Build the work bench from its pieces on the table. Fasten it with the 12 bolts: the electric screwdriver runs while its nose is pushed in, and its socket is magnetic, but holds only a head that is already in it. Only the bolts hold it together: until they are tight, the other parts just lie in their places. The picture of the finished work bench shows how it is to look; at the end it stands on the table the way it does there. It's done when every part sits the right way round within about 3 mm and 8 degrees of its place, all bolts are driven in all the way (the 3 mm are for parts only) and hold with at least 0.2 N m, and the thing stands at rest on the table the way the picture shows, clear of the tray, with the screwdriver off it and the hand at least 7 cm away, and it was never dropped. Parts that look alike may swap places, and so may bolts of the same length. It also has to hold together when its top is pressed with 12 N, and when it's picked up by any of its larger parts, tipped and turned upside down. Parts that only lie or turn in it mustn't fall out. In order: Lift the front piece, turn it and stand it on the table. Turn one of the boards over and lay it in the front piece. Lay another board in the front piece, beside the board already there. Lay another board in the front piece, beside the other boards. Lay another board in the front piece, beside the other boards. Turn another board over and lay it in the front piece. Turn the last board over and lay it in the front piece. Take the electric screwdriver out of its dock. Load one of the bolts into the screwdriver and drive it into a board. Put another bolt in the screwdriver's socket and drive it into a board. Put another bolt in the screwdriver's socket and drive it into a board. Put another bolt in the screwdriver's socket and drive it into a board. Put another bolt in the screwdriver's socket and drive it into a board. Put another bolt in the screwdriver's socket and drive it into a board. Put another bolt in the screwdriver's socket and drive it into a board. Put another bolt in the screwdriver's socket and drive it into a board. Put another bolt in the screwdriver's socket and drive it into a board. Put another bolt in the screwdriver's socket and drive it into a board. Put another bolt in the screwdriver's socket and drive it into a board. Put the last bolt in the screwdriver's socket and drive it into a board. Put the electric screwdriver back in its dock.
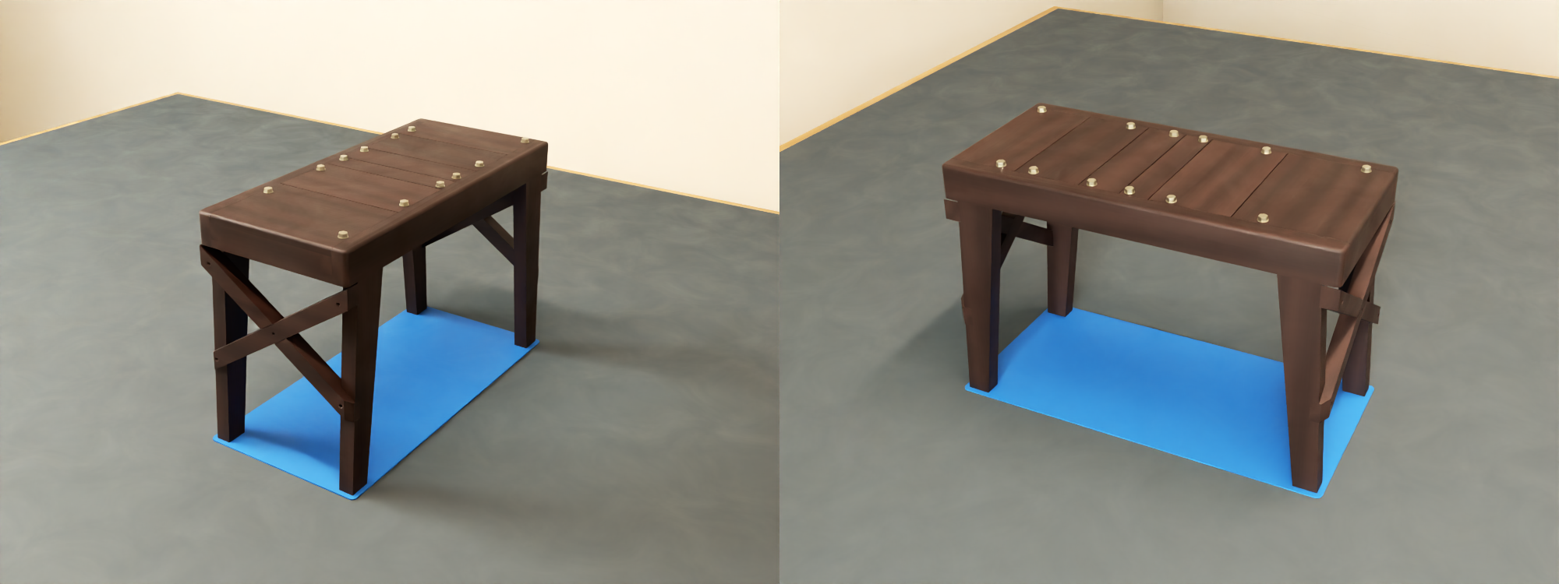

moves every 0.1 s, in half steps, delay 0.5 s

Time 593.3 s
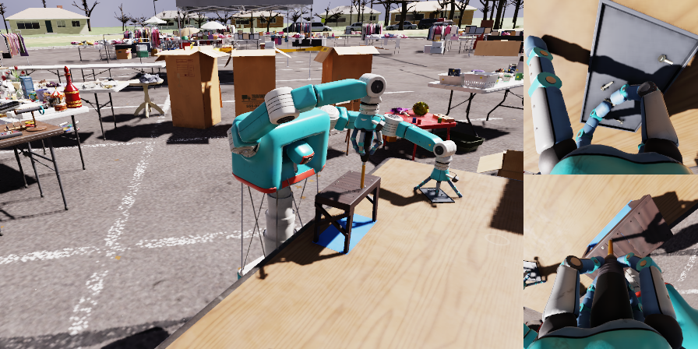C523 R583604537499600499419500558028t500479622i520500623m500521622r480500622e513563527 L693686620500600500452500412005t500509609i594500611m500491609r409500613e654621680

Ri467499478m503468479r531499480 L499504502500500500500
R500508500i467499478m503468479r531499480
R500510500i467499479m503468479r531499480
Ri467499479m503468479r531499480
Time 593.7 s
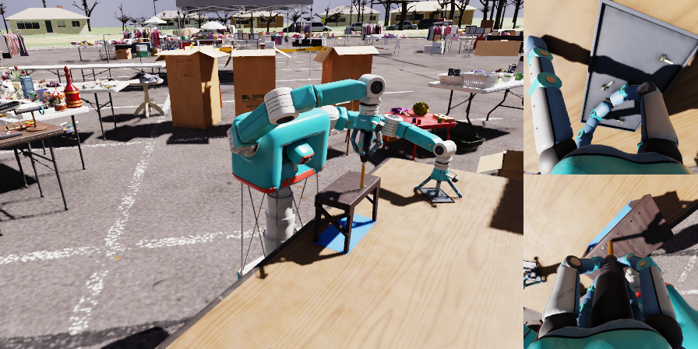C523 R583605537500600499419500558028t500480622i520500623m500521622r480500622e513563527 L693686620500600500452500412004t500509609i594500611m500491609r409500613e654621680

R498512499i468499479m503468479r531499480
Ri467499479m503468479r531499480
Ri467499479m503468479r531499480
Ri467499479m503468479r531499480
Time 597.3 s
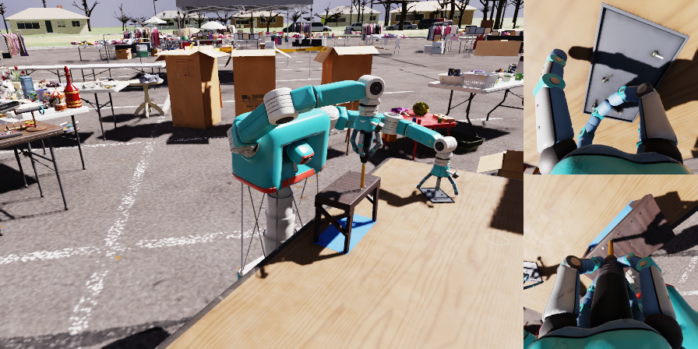C523 R583605537500600499419501558028t500480622i520500622m500521622r480500622e512563526 L693682620500600500452500412000t500506609i576500621m500495609r421500621e654619681

Ri468498479m503468479r531498480 Li502500499r500500499
Ri468498479m503468479r531498480 Li503500499m500502498r499500499
Ri468498479m503468479r531498480 Li504500498
Ri468498479m503468479r531498480 Lt500499499i504500498r498500499
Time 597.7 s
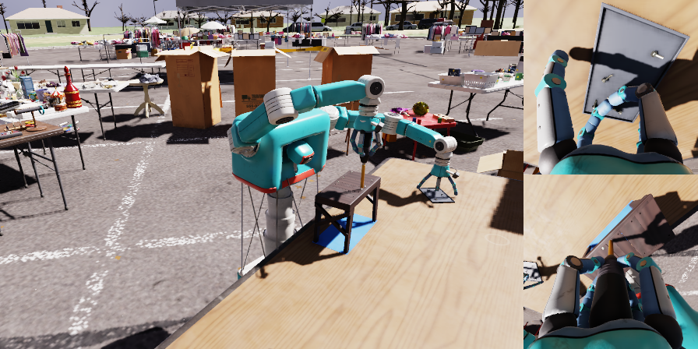C523 R583605537500600499419501558028t500480622i520500622m500521622r480500622e512563526 L693682620500600500452500412000t500506610i575500622m500495609r421500621e654619681

Ri468498479m503468479r531498480 Li504500498r498500499
Ri468498479m503468479r531498480 Lr497500498
Ri468498479m503468479r531498480 Li503500498
Ri468498479m503468479r531498480 Lm500502499
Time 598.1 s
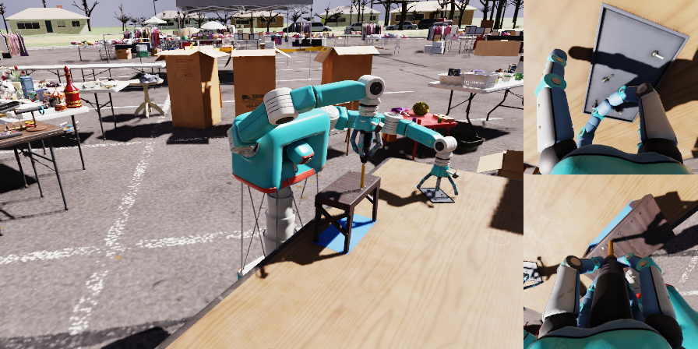C523 R583605537500600499419501558028t500480622i520500622m500521622r480500622e512563526 L693682620500600500452500412000t500506610i578500621m500495610r421500620e654619681

Ri468498479m503468479r531498480 Lr498500499
Ri468498480m503468480r531498480 Li502500499
Ri468498480m503468480r531498480
Ri468498480m503468480r531498480
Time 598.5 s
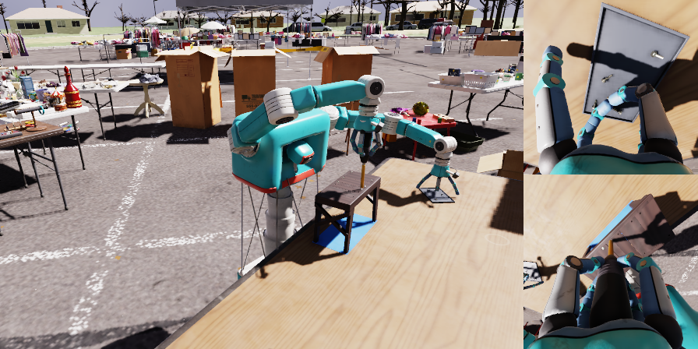C523 R583605537500600499419501558028t500480622i520500622m500521622r480500622e512563526 L693682620500600500452500412000t500506610i582500619m500495609r418500619e654619681

Ri468498479m503468479r531498480
Ri468498480m503468480r531498480
Ri468498480m503468480r531498480
Ri468498480m503468480r531498480
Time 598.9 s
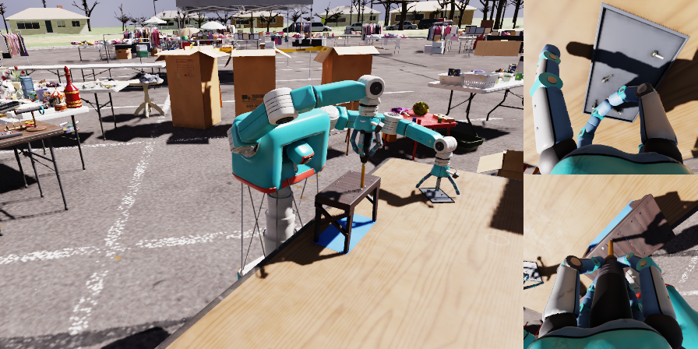C523 R583605537500600499419501558028t500480622i520500623m500521622r480500622e512563526 L693682620500600500452500412000t500506610i584500617m500495609r416500617e654619681

Ri468498480m503468480r531498480
Ri468498480m503468480r531498480
Ri468498480m503468480r531498480 Lt500499500
Ri468498480m503468480r531498480
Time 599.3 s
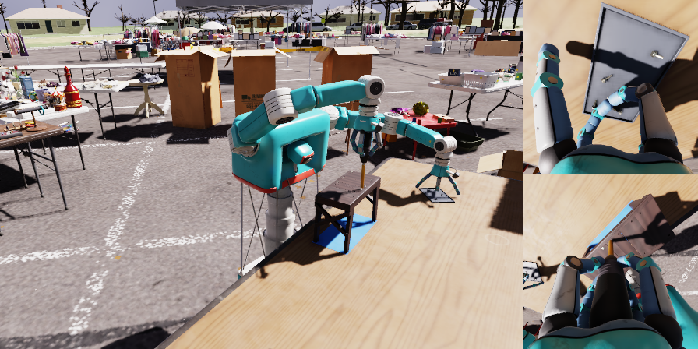C523 R583605537500600499419501558028t500480622i520500623m500521622r480500622e512563526 L693682620500600500452500412000t500506610i584500617m500495609r416500617e654619681

Ri468498480m503468480r531498480
Ri468498480m503468480r531498480 Lm500503498
Ri468498480m503468480r531498480 Lt500498499
Ri468498480m503468480r531498480
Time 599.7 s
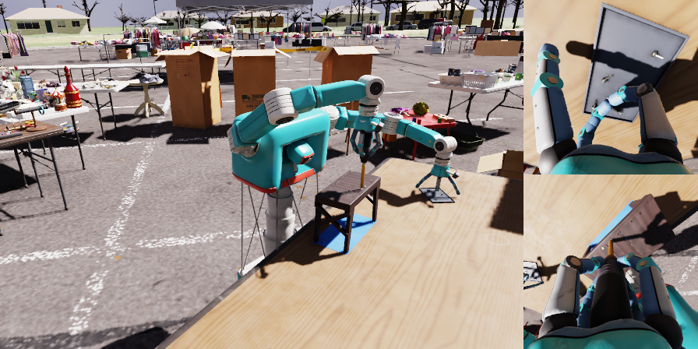C523 R583605537500600499419501558028t500480622i520500623m500521622r480500622e512563526 L693682620500600500452500412000t500506610i584500617m500495610r416500617e654619681

Ri468498480m503468480r531498480
Ri468498480m503468480r531498480
Ri468498480m503468480r531498480
Ri468498480m503468480r531498480
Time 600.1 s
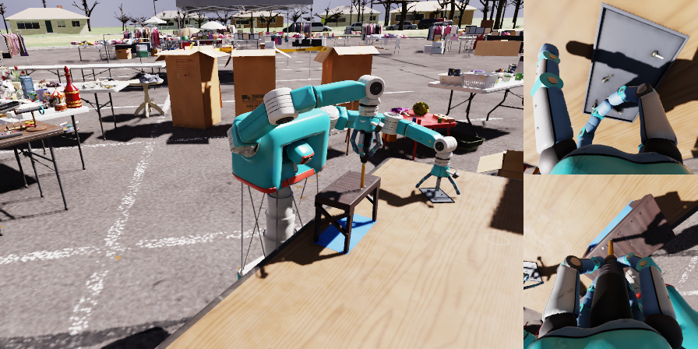C523 R583605537500600499419501558028t500480622i520500623m500521622r480500622e512563526 L693682620500600500452500412000t500506610i584500617m500495610r416500617e654619681

Ri468498480m503468480r531498480
Ri468498480m503468480r531498480
Ri468498480m503468480r531498480
Ri468498480m503468480r531498480
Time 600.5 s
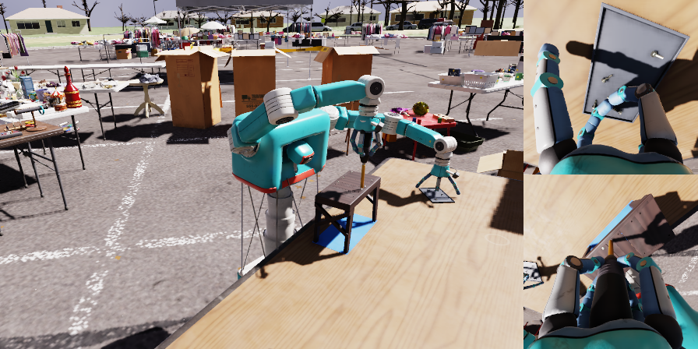C523 R583605537500600499419501558028t500480622i520500623m500521622r480500622e512563526 L693682620500600500452500412000t500506610i584500617m500495610r416500617e654619681

Ri468498480m503468480r531498480 Lm500502499
R498510499i468498480m503468480r531498480
R498506499i468498480m503468480r531498480
R500502500i468498480m503468480r531498480
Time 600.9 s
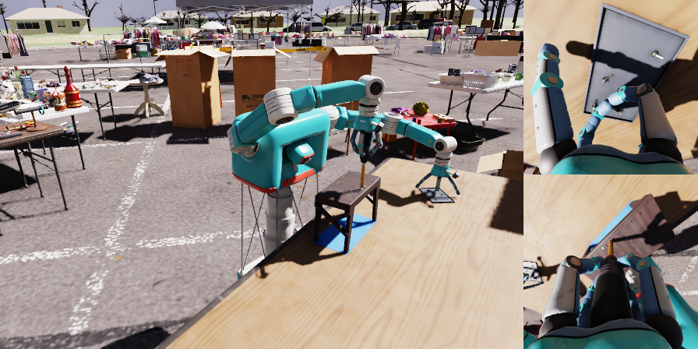C523 R583605537500600499419501558028t500480622i520500623m500521622r480500622e512563526 L693682620500600500452500412000t500506610i584500617m500495610r416500617e654619681

R500498500i468498480m503468480r531498480
Ri468498480m503468480r531498480
R497506500t501524486i468498479m503468480r531498480
R497512500i468498479m503468480r531498480
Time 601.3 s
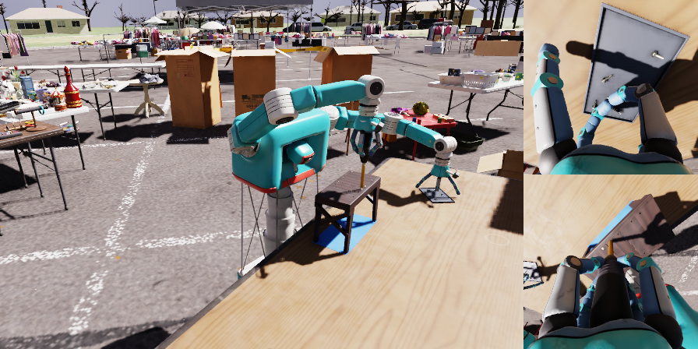C523 R583605537500600499419501559028t500479622i520500623m500521622r480500622e512563526 L693682620500600500452500412000t500506610i584500617m500495610r416500617e654619681

R499512502i468498479m503468480r531498480
R499512502i468498479m503468480r531498480
Ri468498479m503468479r531498479
R498512499i468498480m503468480r531498480
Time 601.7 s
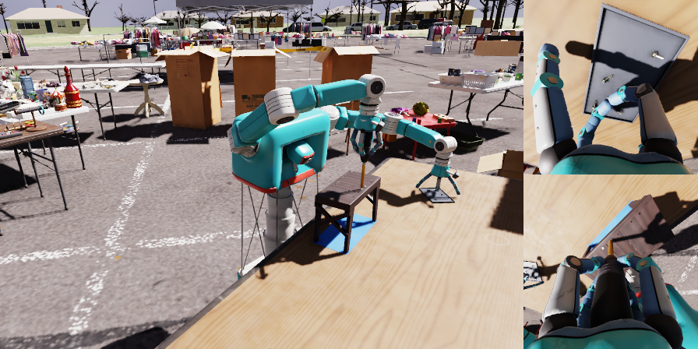C523 R583605537500600499419500558028t500480622i520500623m500521622r480500622e512563527 L693682620500600500452500412000t500506610i584500617m500495610r416500617e654619681

Ri468498480m503468480r531498480
Ri468498480m503468480r531498480
Ri468498480m503468480r531498480
Ri468498480m503468480r531498480
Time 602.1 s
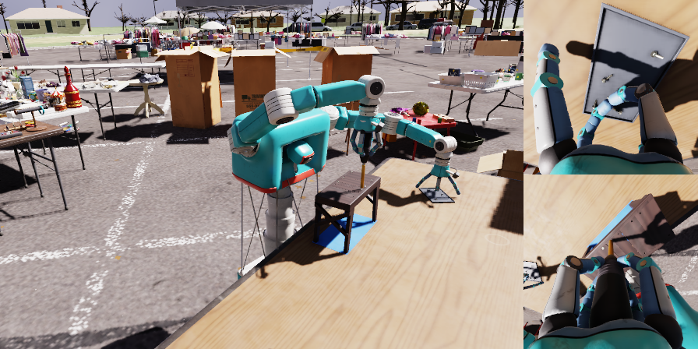C523 R583605537500600499419501558028t500480622i520500623m500521622r480500622e512563526 L693682620500600500452500412000t500506610i584500617m500495610r416500617e654619681

Ri468498480m503468480r531498480
Ri468498480m503468480r531498480
Ri468498480m503468480r531498480
Ri468498480m503468480r531498480
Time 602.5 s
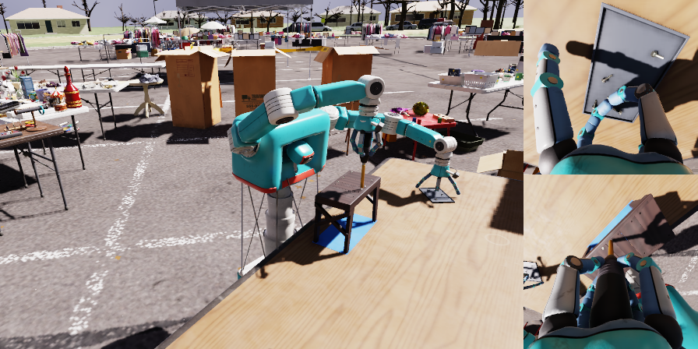C523 R583605537500600499419501558028t500480622i520500623m500521622r480500622e512563526 L693682620500600500452500412000t500506610i584500617m500495610r416500617e654619681

Ri468498480m503468480r531498480
Ri468498480m503468480r531498480
Ri468498480m503468480r531498480
Ri468498480m503468480r531498480
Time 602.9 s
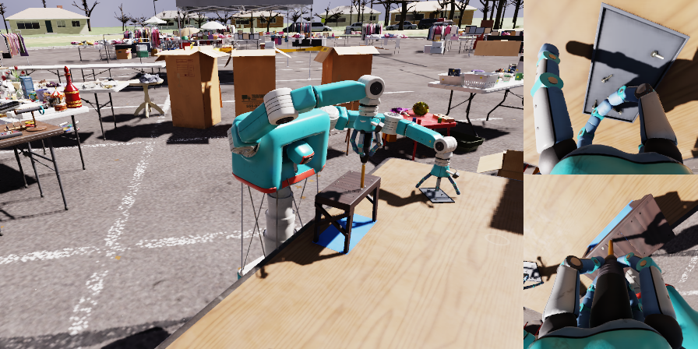C523 R583605537500600499419501558028t500480622i520500623m500521622r480500622e512563526 L693682620500600500452500412000t500506610i584500617m500495610r416500617e654619681

Ri468498480m503468480r531498480
Ri468498479m503468479r531498480
Ri468498479m503468479r531498480
Ri468498480m503468480r531498480
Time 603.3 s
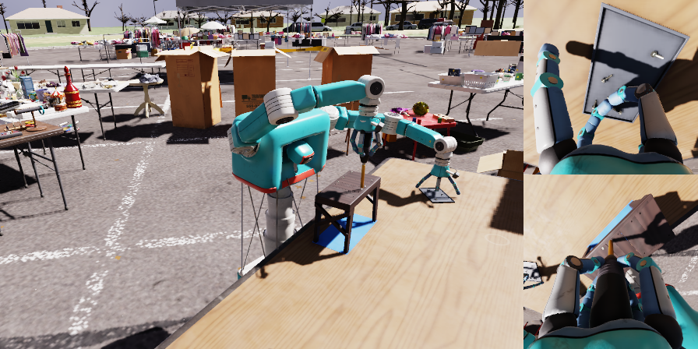C523 R583605537500600499419501558028t500480622i520500623m500521622r480500622e512563526 L693682620500600500452500412000t500506610i584500617m500495610r416500617e654619681

Ri468498480m503468480r531498480
Ri468498480m503468480r531498480
Ri468498479m503468479r531498480
Ri468498479m503468479r531498480
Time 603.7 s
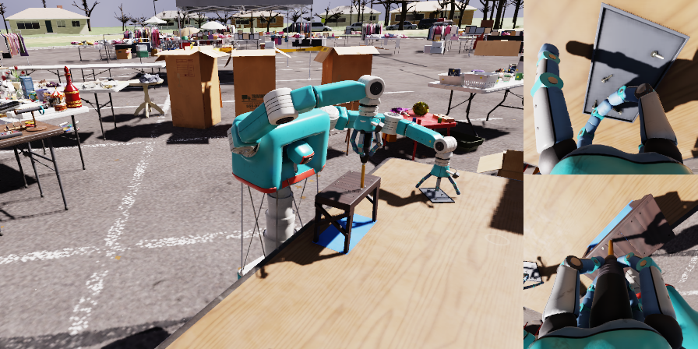C523 R583605537500600499419501558028t500480622i520500623m500521622r480500622e512563526 L693682620500600500452500412000t500506610i584500617m500495610r416500617e654619681

Ri468498480m503468480r531498480
Ri468498480m503468480r531498480
Ri468498480m503468480r531498480
Ri468498480m503468480r531498480
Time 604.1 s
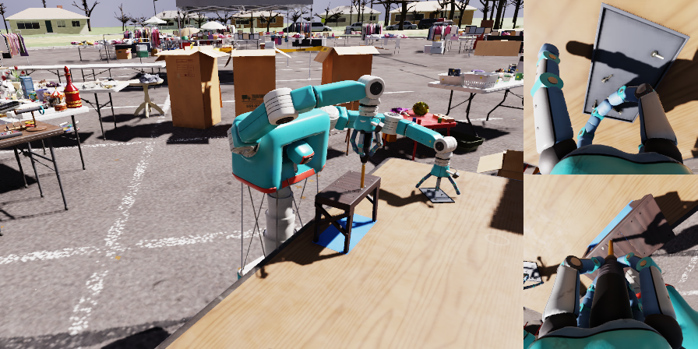C523 R583605537500600499419501558028t500480622i520500623m500521622r480500622e512563526 L693682620500600500452500412000t500506610i584500617m500495610r416500617e654619681

Ri468498480m503468480r531498480
Ri468498480m503468480r531498480
Ri468498480m503468480r531498480
Ri468498480m503468480r531498480
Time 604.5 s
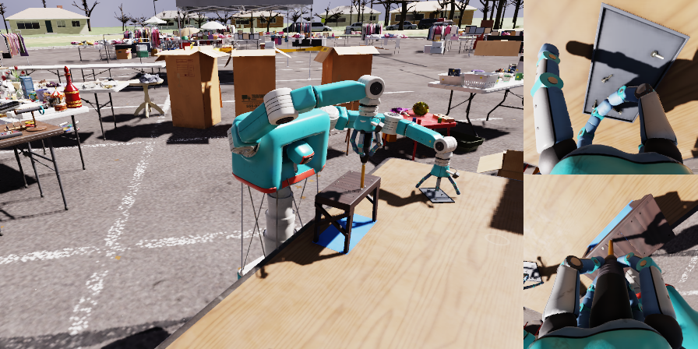C523 R583605537500600499419501558028t500480622i520500623m500521622r480500622e512563526 L693682620500600500452500412000t500506610i584500617m500495610r416500617e654619681

Ri468498480m503468480r531498480
Ri468498480m503468480r531498480
Ri468498480m503468480r531498480
R498510499i468498480m503468480r531498480
